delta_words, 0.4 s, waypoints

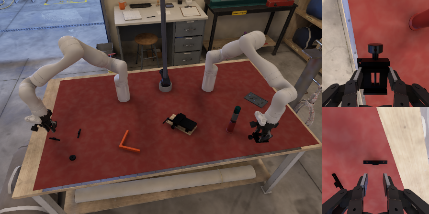R -672 1000 801, 0 100 0, -97 0 23, 32. L 569 984 742, -6 100 1, -8 -2 100, 51. Camera 1093, 0 71 70, 100 0 0

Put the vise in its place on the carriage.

R right 0 close 1 L left 139 up 19 near 34 ccw 16 tipright 1 close 10
